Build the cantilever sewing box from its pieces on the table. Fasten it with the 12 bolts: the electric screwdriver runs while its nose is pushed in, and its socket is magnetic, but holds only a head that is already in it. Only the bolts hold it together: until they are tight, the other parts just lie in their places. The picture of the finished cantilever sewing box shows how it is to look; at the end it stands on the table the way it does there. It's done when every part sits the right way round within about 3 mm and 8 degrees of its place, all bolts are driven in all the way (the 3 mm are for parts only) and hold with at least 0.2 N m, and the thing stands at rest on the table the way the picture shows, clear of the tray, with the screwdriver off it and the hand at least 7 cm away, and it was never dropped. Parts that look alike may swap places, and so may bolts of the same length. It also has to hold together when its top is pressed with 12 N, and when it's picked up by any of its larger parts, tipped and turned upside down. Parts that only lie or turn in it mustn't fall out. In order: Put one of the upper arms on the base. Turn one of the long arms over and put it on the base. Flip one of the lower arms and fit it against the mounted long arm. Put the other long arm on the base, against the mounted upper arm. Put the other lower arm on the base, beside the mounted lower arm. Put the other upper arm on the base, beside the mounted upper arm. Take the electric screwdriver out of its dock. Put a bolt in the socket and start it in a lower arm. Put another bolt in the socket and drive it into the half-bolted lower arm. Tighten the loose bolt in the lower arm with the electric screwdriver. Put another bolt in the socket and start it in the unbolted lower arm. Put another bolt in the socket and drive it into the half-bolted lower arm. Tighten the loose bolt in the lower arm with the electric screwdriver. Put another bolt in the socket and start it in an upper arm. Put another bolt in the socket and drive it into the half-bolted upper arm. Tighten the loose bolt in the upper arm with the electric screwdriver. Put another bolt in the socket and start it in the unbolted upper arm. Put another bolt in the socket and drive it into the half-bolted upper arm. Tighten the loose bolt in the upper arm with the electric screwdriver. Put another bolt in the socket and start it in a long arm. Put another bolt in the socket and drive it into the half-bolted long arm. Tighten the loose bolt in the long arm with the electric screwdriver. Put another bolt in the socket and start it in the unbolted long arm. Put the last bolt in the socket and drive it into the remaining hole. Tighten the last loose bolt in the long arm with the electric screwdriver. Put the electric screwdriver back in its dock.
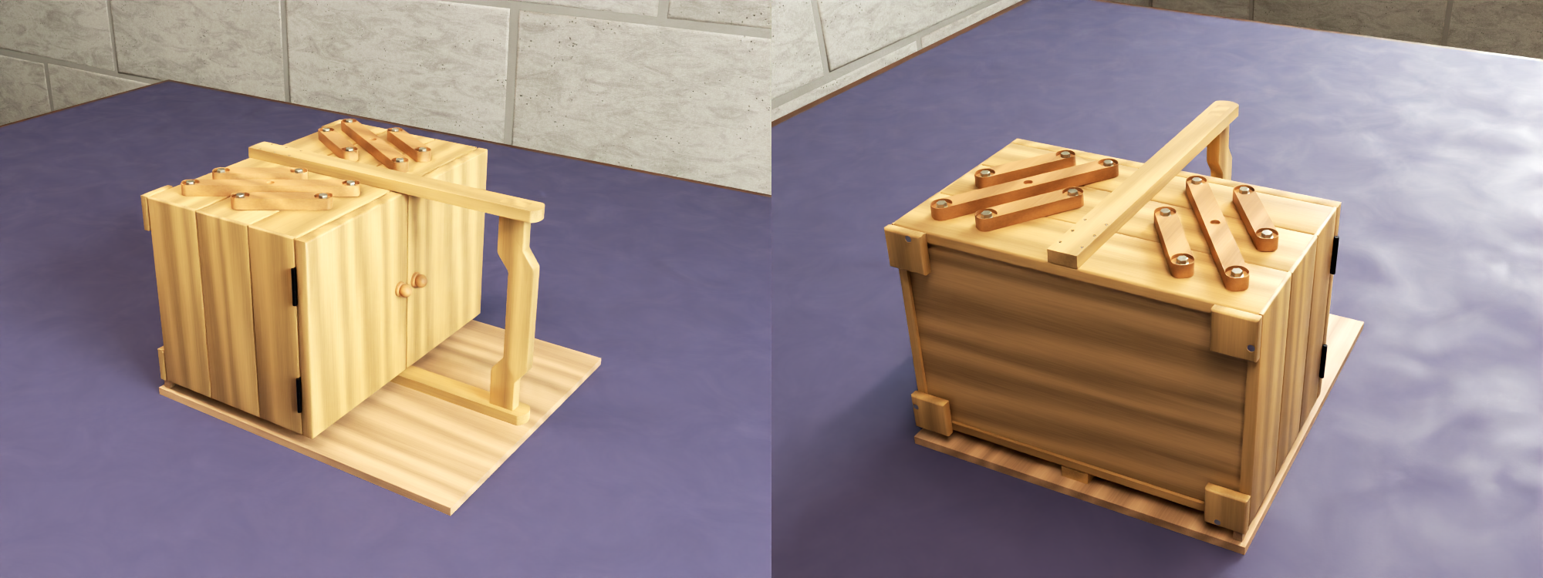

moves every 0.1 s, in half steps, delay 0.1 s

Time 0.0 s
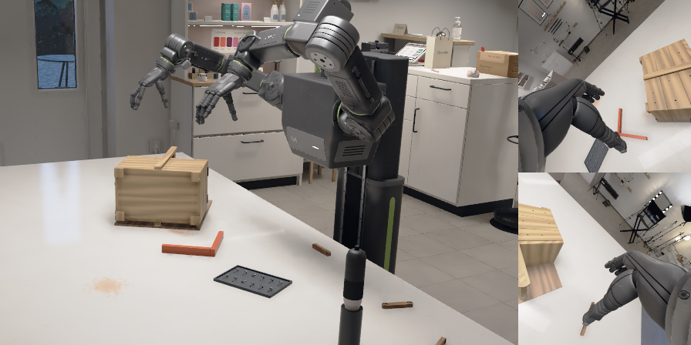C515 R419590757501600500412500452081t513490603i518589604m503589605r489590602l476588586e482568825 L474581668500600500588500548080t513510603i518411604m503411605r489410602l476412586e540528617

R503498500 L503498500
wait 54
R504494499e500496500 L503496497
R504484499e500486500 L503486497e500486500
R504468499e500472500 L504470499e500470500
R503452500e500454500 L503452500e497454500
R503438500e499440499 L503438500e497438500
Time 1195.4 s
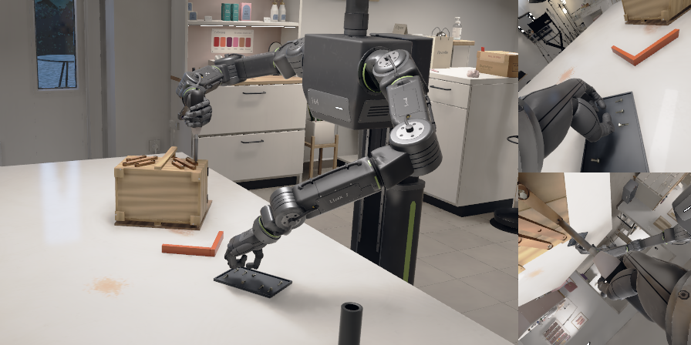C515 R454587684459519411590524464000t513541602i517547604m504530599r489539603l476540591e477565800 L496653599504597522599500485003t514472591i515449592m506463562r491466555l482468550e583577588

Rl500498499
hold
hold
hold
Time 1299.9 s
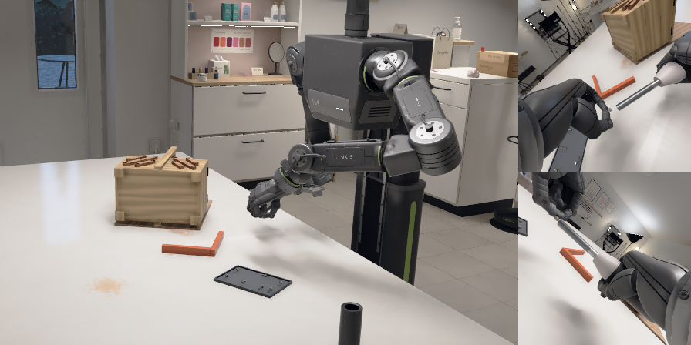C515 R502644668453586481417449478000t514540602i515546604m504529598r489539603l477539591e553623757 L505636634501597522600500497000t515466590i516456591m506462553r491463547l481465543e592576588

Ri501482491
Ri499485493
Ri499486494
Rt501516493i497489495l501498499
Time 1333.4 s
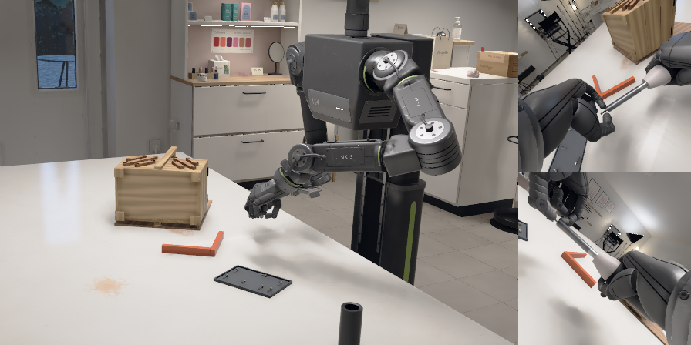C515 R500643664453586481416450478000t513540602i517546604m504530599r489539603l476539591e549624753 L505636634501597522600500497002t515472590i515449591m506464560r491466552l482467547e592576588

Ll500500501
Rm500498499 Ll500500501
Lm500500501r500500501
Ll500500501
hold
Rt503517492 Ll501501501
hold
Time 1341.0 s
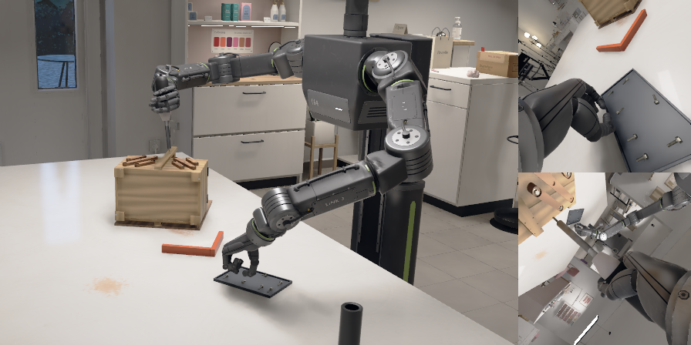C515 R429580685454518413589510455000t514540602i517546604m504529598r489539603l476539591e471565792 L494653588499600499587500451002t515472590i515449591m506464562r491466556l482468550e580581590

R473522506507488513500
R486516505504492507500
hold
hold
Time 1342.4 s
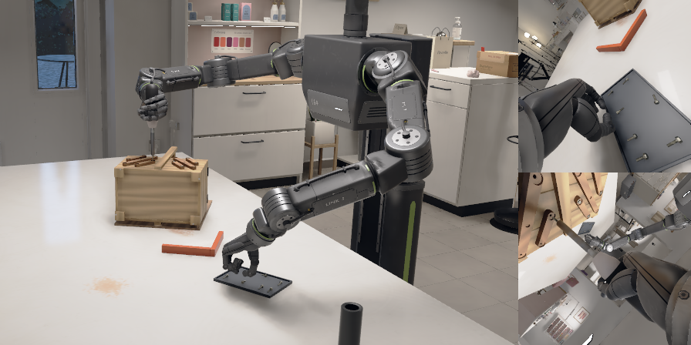C515 R425585686460518410591519463000t513540602i517546604m504529598r489539603l476539591e469566789 L494653588499600499587500451002t515472590i515449591m506464562r491466556l482468550e580581590

hold
hold
hold
Rt502517492
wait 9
R503500503
hold
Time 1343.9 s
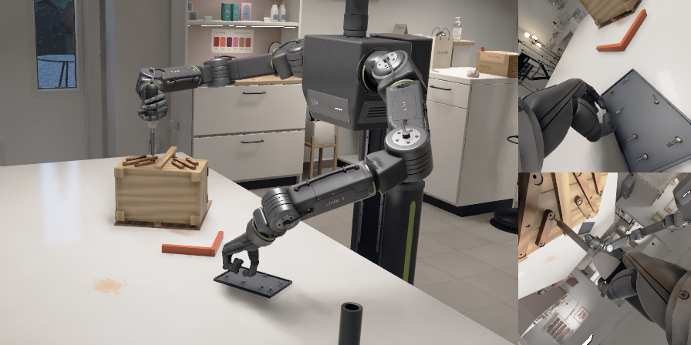C515 R425585686460518410591519463000t513540602i517546604m504529598r489539603l476539591e469566789 L494653588499600499587500451002t515472590i515449591m506464562r491466556l482468550e580581590

R503502503
R501502501
hold
Rl501498499
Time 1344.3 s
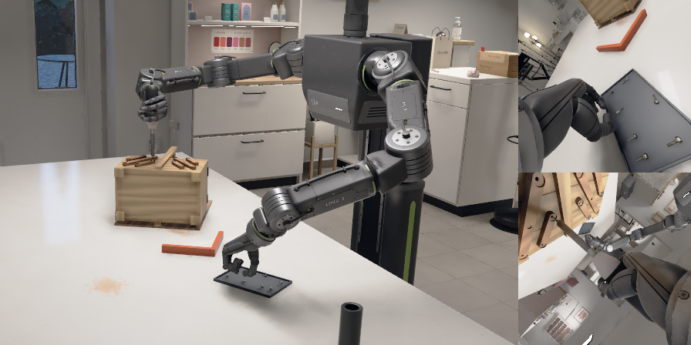C515 R424585686460518410591519463000t513540602i517546604m504529598r489539603l476539591e469566789 L494653588499600499587500451002t515472590i515449591m506464562r491466556l482468550e580581590

R503500500
R504502502
hold
hold
R501500501
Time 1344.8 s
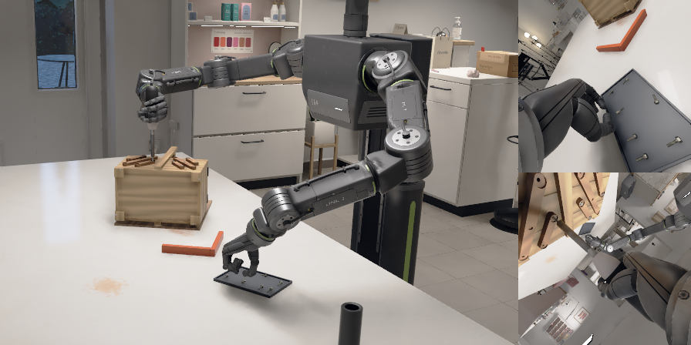C515 R425586686460518410591519463000t513540602i517546604m504529598r489539603l477539591e469566789 L494653588499600499587500451002t515472590i515449591m506464562r491466556l482468550e580581590

hold
hold
R503500500l500498499
hold
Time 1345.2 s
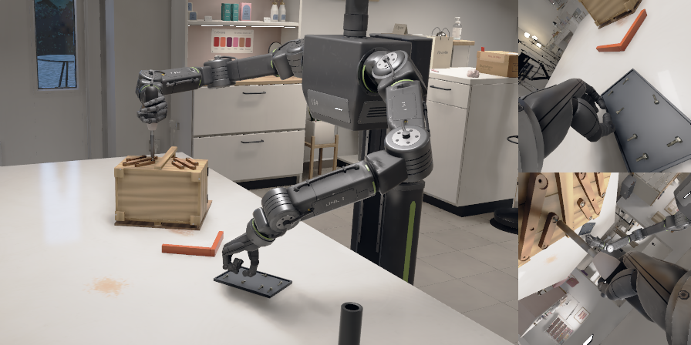C515 R424586686460518410591519463000t513540602i517546604m504529598r489539603l477539591e469567789 L494653588499600499587500451002t515472590i515449591m506464562r491466556l482468550e580581590

hold
R503498503l499499500
R501498504
hold
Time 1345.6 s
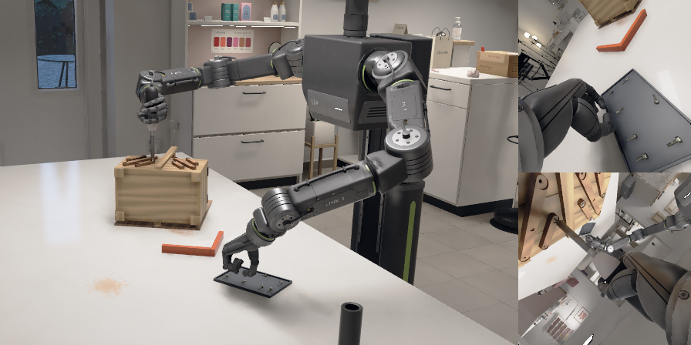C515 R424587686460518410591519463000t513540602i517546604m504529598r489539603l477539591e469567789 L494653588499600499587500451002t515472590i515449591m506464562r491466556l482468550e580581590

R500498506
R500498506
R500500506
hold
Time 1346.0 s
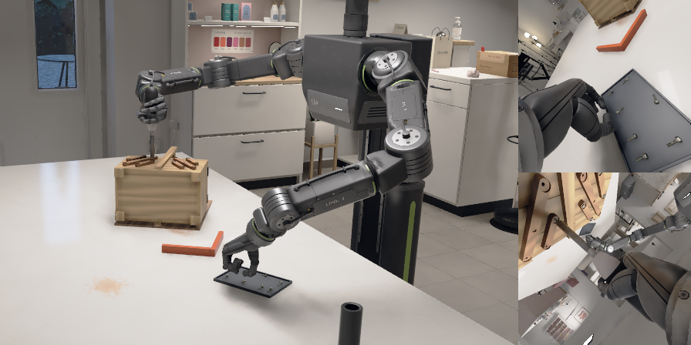C515 R424587687460518410591519463000t513540602i517546604m504529598r489539603l477539591e470567789 L494653588499600499587500451002t515472590i515449591m506464562r491466556l482468550e580581590

R501500501t503516492
Rm501498498
R503500500t503516493
hold
R503500500m500499500
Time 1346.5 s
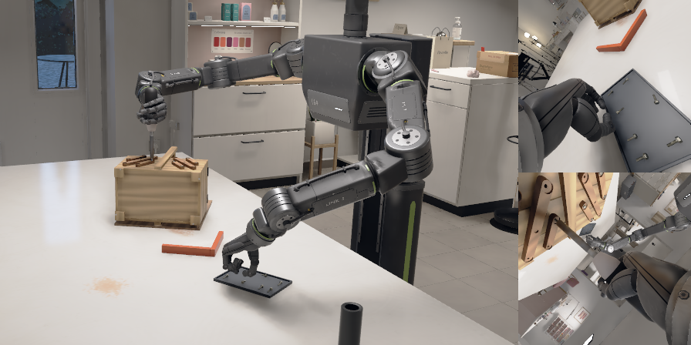C515 R424587687460518410591519463000t513540601i517547604m505529598r489539603l477539591e470567789 L494653588499600499587500451002t515472590i515449591m506464562r491466556l482468550e580581590

R503500500m500500501
R504502502
Rm500499499
R501498501
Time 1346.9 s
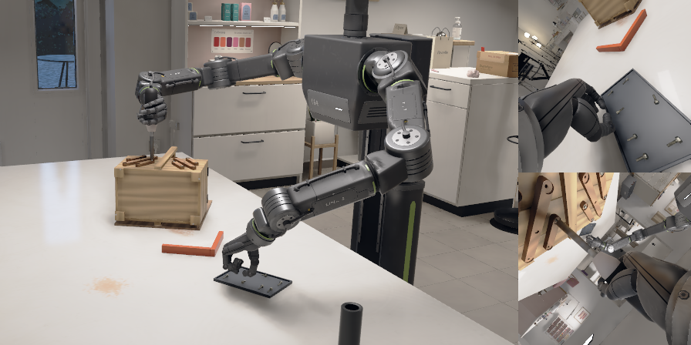C515 R424587686460518410591519463000t513540602i517547604m505529599r489539603l476539591e470567789 L494653588499600499587500451002t515472590i515449591m506464562r491466556l482468550e580581590

hold
hold
hold
hold
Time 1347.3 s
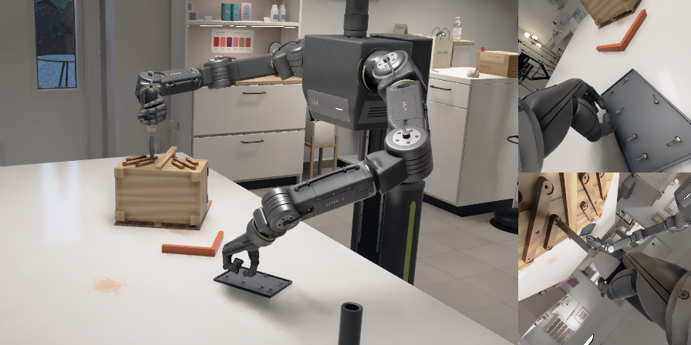C515 R424587686460519410591519463000t513540602i516547604m505529598r489539603l476539591e469567789 L494653588499600499587500451002t515472590i515449591m506464562r491466556l482468550e580581590

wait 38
R503496503
R503494503
R500494503
Rt503517492
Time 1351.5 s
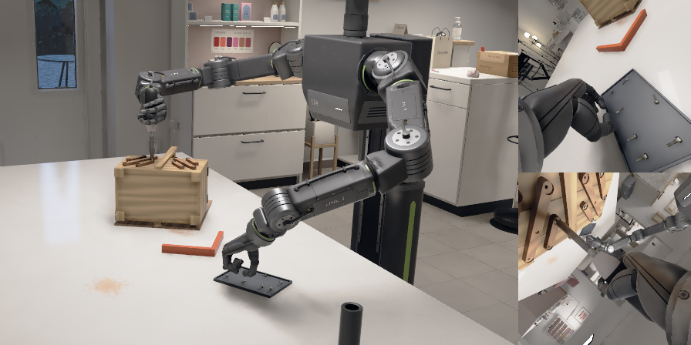C515 R424587687460519410591519463000t513540602i516547604m505529598r489539603l477539591e470567789 L494653588499600499587500451002t515472590i515449591m506464562r491466556l482468550e580581590

hold
R501498501
R503500503
R503502503
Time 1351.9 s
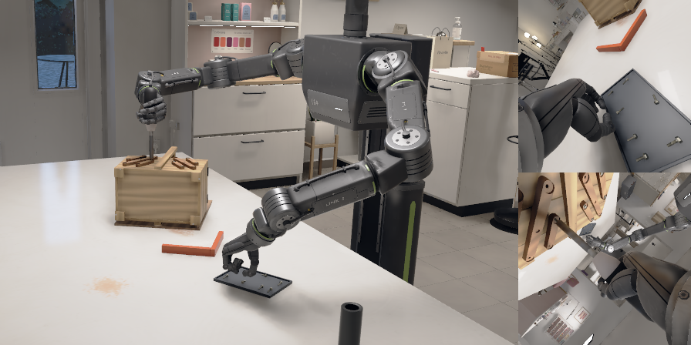C515 R423587687460518410591519463000t513540602i516547604m505529598r489539603l477539591e469567789 L494653588499600499587500451002t515472590i515449591m506464562r491466556l482468550e580581590

hold
R503500500
R503500500
hold
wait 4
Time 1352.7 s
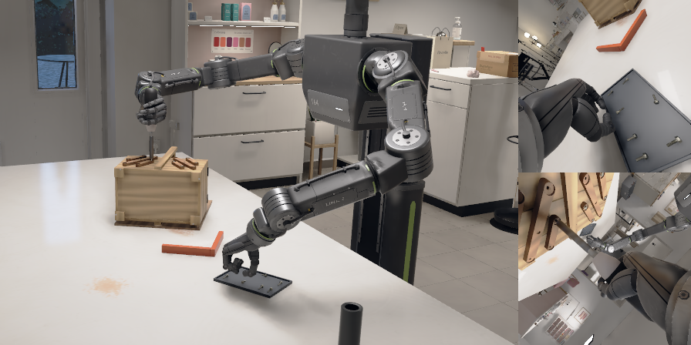C515 R424587687460519410591519463000t513540602i516547604m505529598r489539603l476539591e469567789 L494653588499600499587500451002t515472590i515449591m506464562r491466556l482468550e580581590

R501498501
R501496501
R503494500
R503492500
hold
R504496502
hold
R503502503
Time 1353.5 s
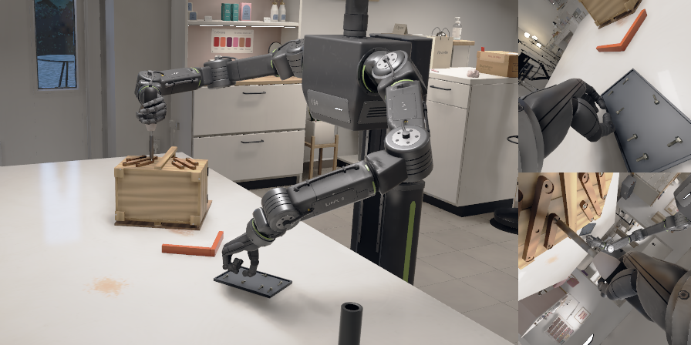C515 R424587687460519410591519463000t513540602i516547604m505529598r489539603l477539591e470567789 L494653588499600499587500451002t515472590i515449591m506464562r491466556l482468550e580581590

hold
R501502501
R503500500
hold
hold
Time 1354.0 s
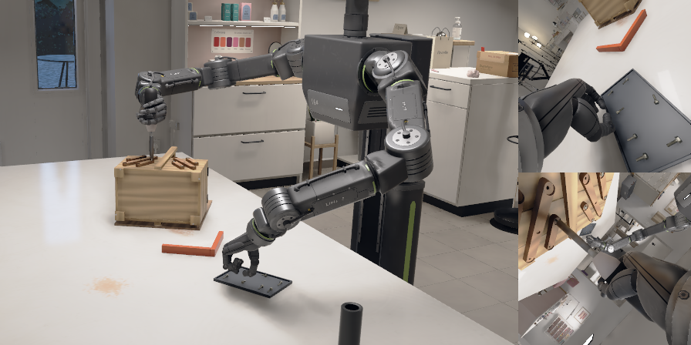C515 R424587687460519410591519463000t513540602i516547604m505529598r489539603l476539591e470567789 L494653588499600499587500451002t515472590i515449591m506464562r491466556l482468550e580581590

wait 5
Rt503516492
hold
hold
Rt503516493
hold
R501498501
R501494501
hold
R501492501
R503494500
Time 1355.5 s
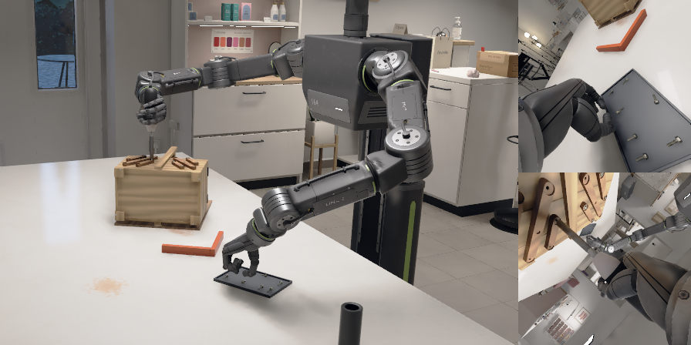C515 R424587687460519410591519463000t514540602i516547604m505529598r489539603l476539591e470567789 L494653588499600499587500451002t515472590i515449591m506464562r491466556l482468550e580581590

R503496500
R503500500
hold
hold
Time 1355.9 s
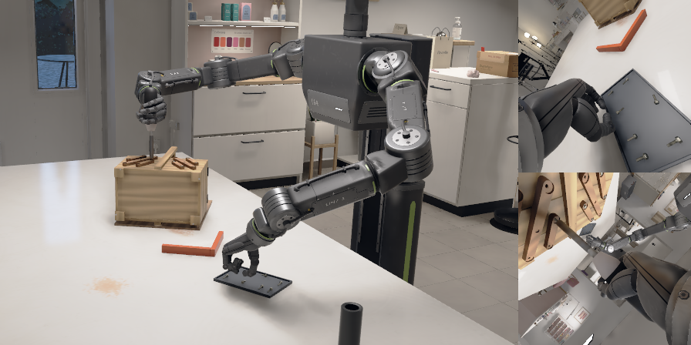C515 R424587687460518410591519463000t514540602i516547604m505529598r489539603l477539591e469567789 L494653588499600499587500451002t515472590i515449591m506464562r491466556l482468550e580581590

R501500501
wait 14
R503496500
R503494500
hold
hold
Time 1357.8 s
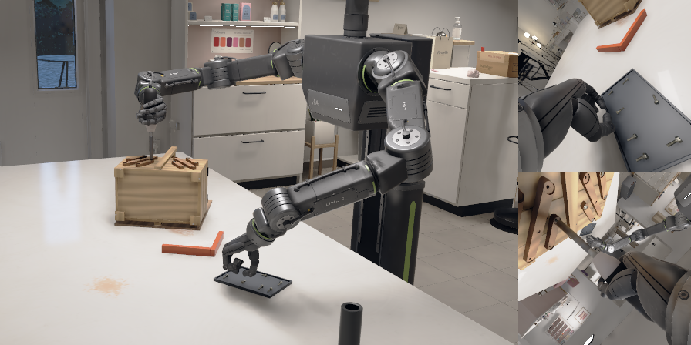C515 R423587687460519410591519463000t514540602i516547604m505529598r489539603l477539591e469567789 L494653588499600499587500451002t515472590i515449591m506464562r491466556l482468550e580581590

R504496502l500497499
R504498502
hold
R501500501l500498499
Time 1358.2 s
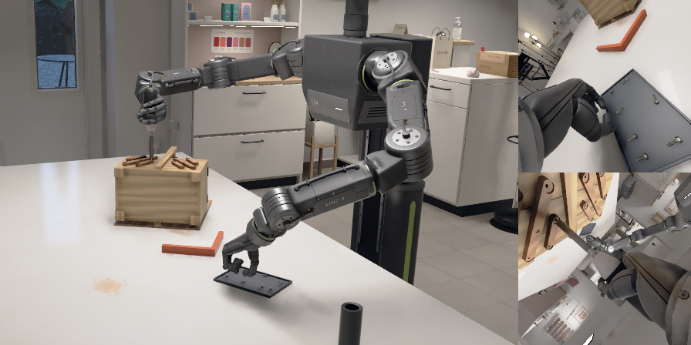C515 R424587687460518410591519463000t514540602i516547604m505529598r489539603l477539591e470567789 L494653588499600499587500451002t515472590i515449591m506464562r491466556l482468550e580581590

R501502501
hold
hold
Rl499499500
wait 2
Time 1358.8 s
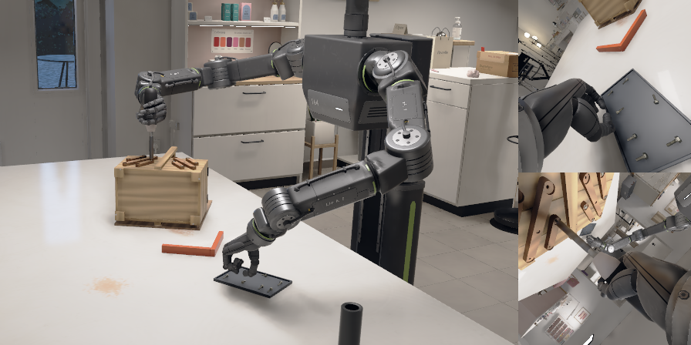C515 R424588687460519410591519463000t513540602i516547604m505529598r489539603l477539591e469567789 L494653588499600499587500451002t515472590i515449591m506464562r491466556l482468550e580581590

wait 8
R503496500
R504494502
R503492503
R503492503
R504494502
R504498502m500499500
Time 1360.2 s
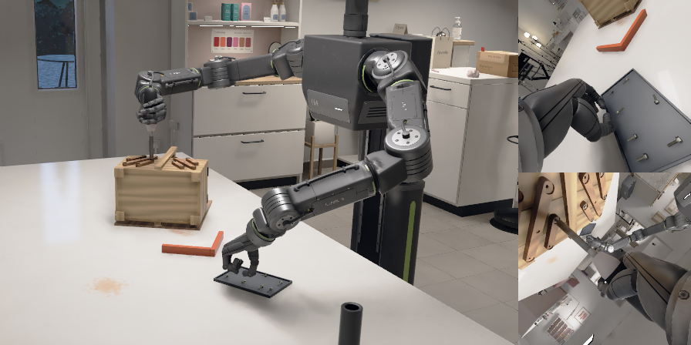C515 R424587687460519410591519463000t514540602i516547604m505529598r489539603l477539591e470567789 L494653588499600499587500451002t515472590i515449591m506464562r491466556l482468550e580581590

Rm500499500
R501500501
R501500501
R503502500m500499499l499498500
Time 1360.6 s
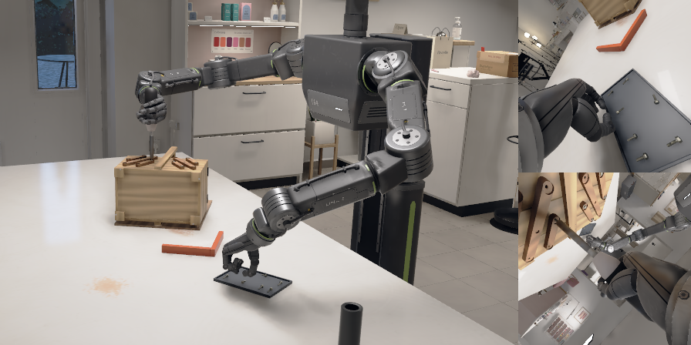C515 R424587687460518410591519463000t514540602i516547604m504529599r489539603l477539591e470567789 L494653588499600499587500451002t515472590i515449591m506464562r491466556l482468550e580581590

hold
hold
hold
hold
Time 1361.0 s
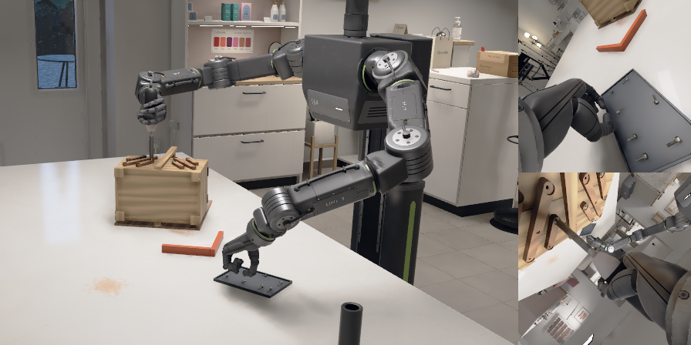C515 R424588687460519410591519463000t513540602i516547604m504529599r489539603l476540591e470567789 L494653588499600499587500451002t515472590i515449591m506464562r491466556l482468550e580581590

Rl500497499
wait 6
Rt502516492
R501498501l501497499
R503496503t502516493
R503494503
R503492503
R501492501
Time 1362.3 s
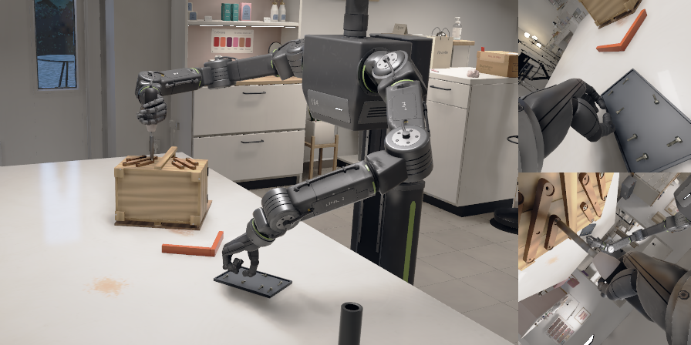C515 R424587687460519410591519463000t513540602i516547604m504529599r489539603l477539591e470567789 L494653588499600499587500451002t515472590i515449591m506464562r491466556l482468550e580581590

R501494501l500498499
R501498501
hold
R503500500
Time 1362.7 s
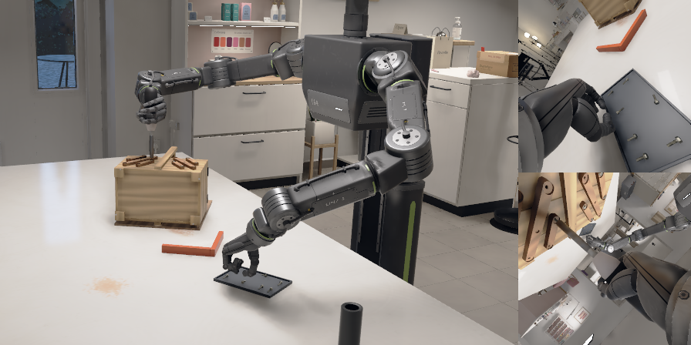C515 R424587687460518410591519463000t513540602i516547604m504529599r489539603l477539591e470567789 L494653588499600499587500451002t515472590i515449591m506464562r491466556l482468550e580581590

R503500500
hold
R501500501
hold
hold
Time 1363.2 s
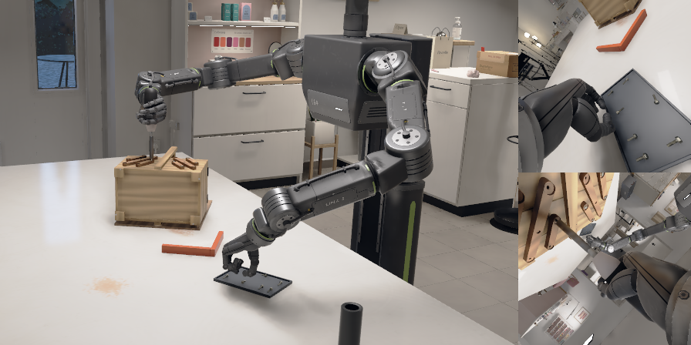C515 R423587687460519410591519463000t513540602i516547604m504529598r489539603l477539590e470567789 L494653588499600499587500451002t515472590i515449591m506464562r491466556l482468550e580581590

Rm500499499l499498499
hold
hold
Rt502517492l499499500
hold
Rl498499500
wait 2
Rl499498499
R504498502
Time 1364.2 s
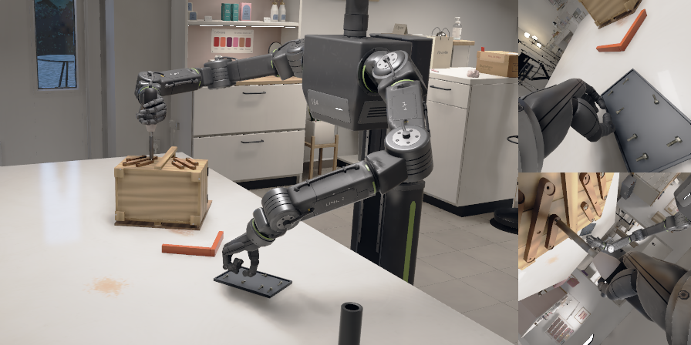C515 R423587687460519410591519463000t513540602i516547604m504529598r489539603l476540591e470567789 L494653588499600499587500451002t515472590i515449591m506464562r491466556l482468550e580581590

R504496502
R504494502
hold
hold
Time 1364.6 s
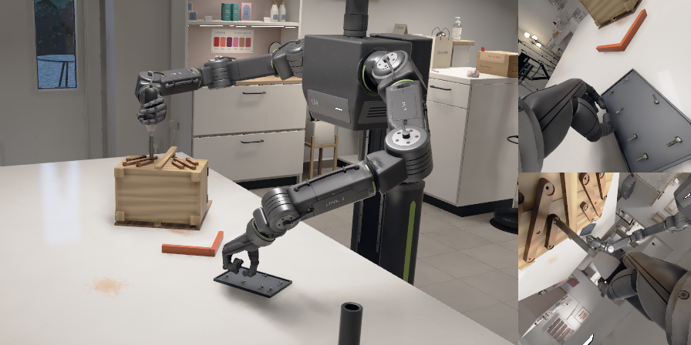C515 R424587687460519410591519463000t513540602i516547604m504529598r489539603l476540590e470567789 L494653588499600499587500451002t515472590i515449591m506464562r491466556l482468550e580581590

hold
R501498501
R501500501
hold
R504502502t503516492
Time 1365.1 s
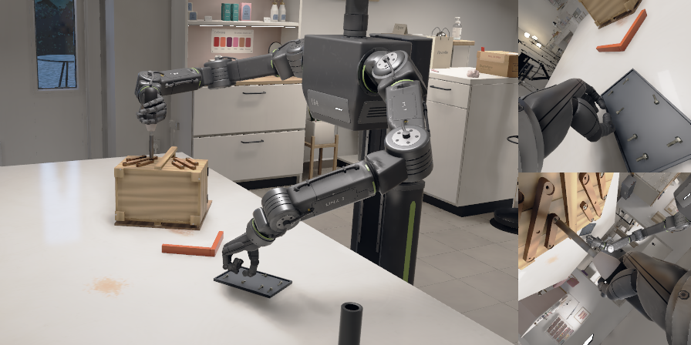C515 R424587687460518410591519463000t513540602i516547604m504529598r489539603l476540590e470567789 L494653588499600499587500451002t515472590i515449591m506464562r491466556l482468550e580581590

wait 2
Rt503516493
Ri500485493
hold
Rl499499500
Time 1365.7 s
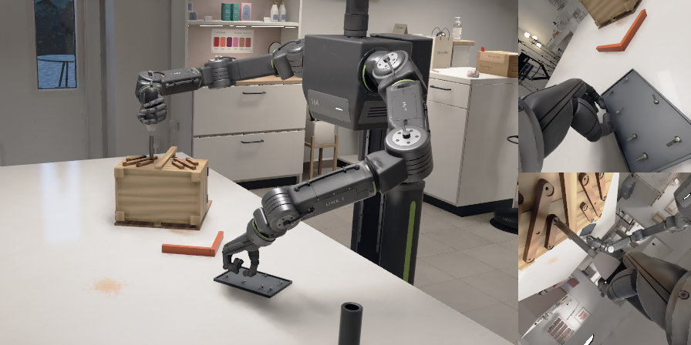C515 R424587687460519410591519463000t513540602i515547604m504529598r489539603l476540590e470567789 L494653588499600499587500451002t515472590i515449591m506464562r491466556l482468550e580581590

Rt503517492i501484493
hold
Ri500486494
Rt501515493i497492497
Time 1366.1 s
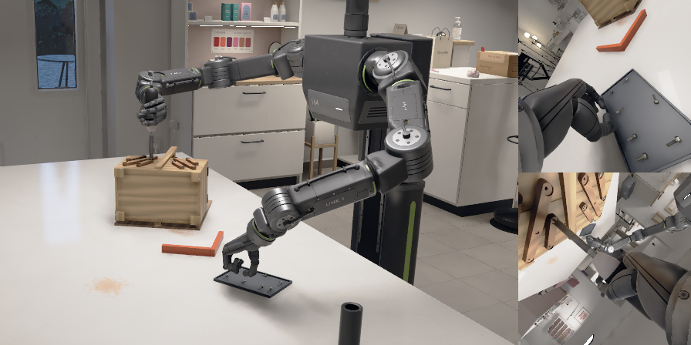C515 R424587687460519410591519463000t514540601i521545604m504529598r489539603l476540591e470567789 L494653588499600499587500451002t515472590i515449591m506464562r491466556l482468550e580581590

Rl499498499
Ri498489495
Ri498487495
R501498501m500498499l500498500
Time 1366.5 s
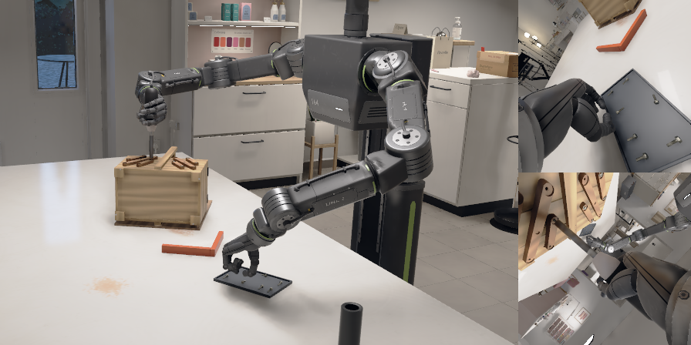C515 R424587687460519410591519463000t514541601i520547604m504529598r489539603l477540590e470567789 L494653588499600499587500451002t515472590i515449591m506464562r491466556l482468550e580581590

R500496500i498488495
R499494499
R499494496
R500496497i497489495l500498499
Ri497489496
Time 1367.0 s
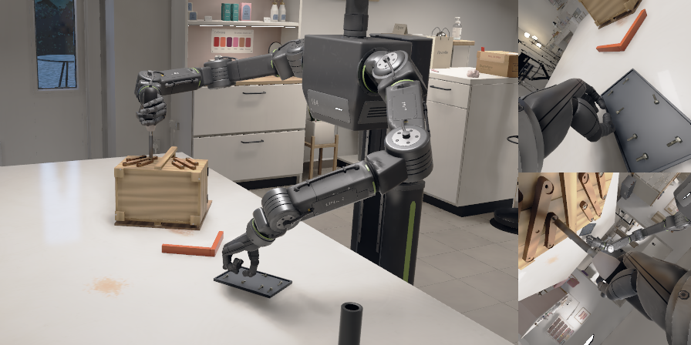C515 R423587686460519410591519463000t514541601i520546604m504529598r489539603l477540591e469567788 L494653588499600499587500451002t515472590i515449591m506464562r491466556l482468550e580581590

R503498500t502515493i497489495l501498499
R504500502i498487494m500498498
Ri498486494
R501500501l500499500
